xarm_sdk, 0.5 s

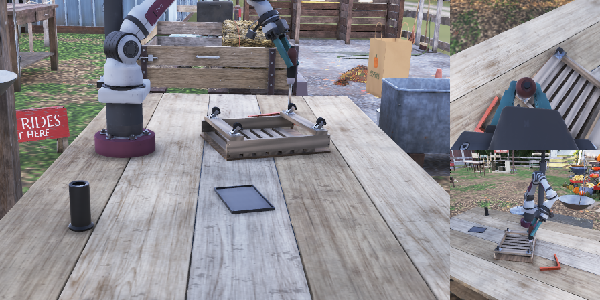R 492 234 223, 47 -34 -82, -59 -81 0, 29. Camera 271 -1607 475, 1 96 -28, 100 0 2
arm.set_servo_cartesian([491.5, 233.8, 223.3, -180.0, -35.1, -36.0])
arm.set_gripper_position(310)

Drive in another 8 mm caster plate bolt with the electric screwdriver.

arm.set_servo_cartesian([492.0, 232.7, 213.3, -179.9, -35.0, -36.0])
arm.set_gripper_position(0)
